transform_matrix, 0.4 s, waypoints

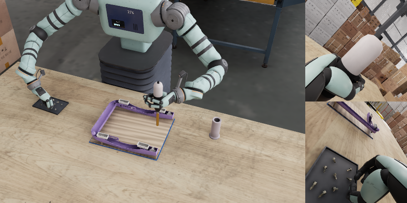R 471 -247 15, -5 2 -100, 38 93 0, 2, tips 15 29 91, 15 50 92, 6 37 63. L 509 275 266, 18 -98 2, -98 -18 5, 0, tips 12 -34 101, 17 -38 104, 3 -37 102. Base. Camera 1477 688 1132, -71 -28 -64, -37 93 1
right matrix: -0.925 0.378 -0.046 0.471 0.377 0.926 0.015 -0.247 0.048 -0.004 -0.999 0.015; gripper: 0.002; thumb: 0.015 0.029 0.091; index: 0.015 0.050 0.092; middle: 0.006 0.037 0.063
left matrix: 0.046 -0.983 0.180 0.509 0.030 -0.179 -0.983 0.275 0.998 0.051 0.021 0.266; gripper: 0.000; thumb: 0.012 -0.034 0.101; index: 0.017 -0.038 0.104; middle: 0.003 -0.037 0.102
base: 0.000 0.000 0.000

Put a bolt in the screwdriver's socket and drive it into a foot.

right matrix: -0.925 0.378 -0.047 0.464 0.377 0.926 0.016 -0.238 0.049 -0.003 -0.999 0.008; gripper: 0.003; thumb: 0.015 0.029 0.090
left matrix: 0.047 -0.983 0.180 0.508 0.025 -0.179 -0.984 0.275 0.999 0.051 0.016 0.267; thumb: 0.017 -0.048 0.095; index: 0.015 -0.017 0.091; middle: 0.004 -0.035 0.101
